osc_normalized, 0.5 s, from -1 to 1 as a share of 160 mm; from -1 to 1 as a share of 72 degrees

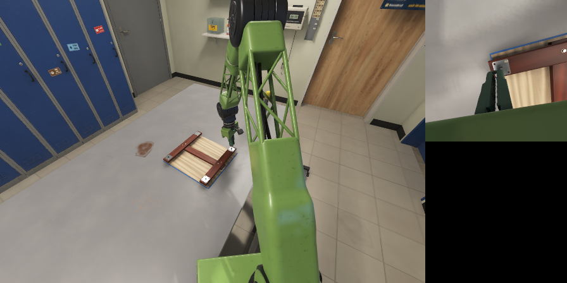R 748 6 50, -14 -16 -98, -76 64 0, 6. Base. Head -5 42. Camera 23 187 748, 74 -7 -67, -9 -100 0

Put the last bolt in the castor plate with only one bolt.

[0.018, 0.028, -0.034, 0.000, 0.000, 0.000, 0.93, 0.000, 0.000, 0.000, 0.000, 0.000]
